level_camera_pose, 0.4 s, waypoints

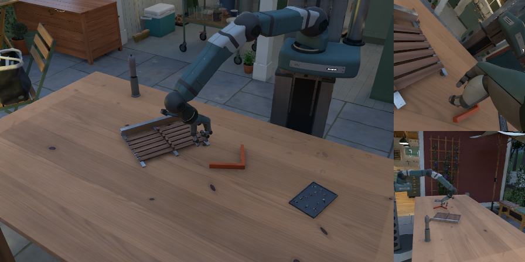R 10 809 1147, 8 99 -10, 72 1 69, 15, tips 16 26 124, 15 68 125, 6 44 74. Base. Camera 880, -1 55 83, 100 1 0
R503702537508599490572501569015t500500500i500500500m500500500 B500500500

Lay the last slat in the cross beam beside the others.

R504702535508599491571500570015i499500500 B554494377
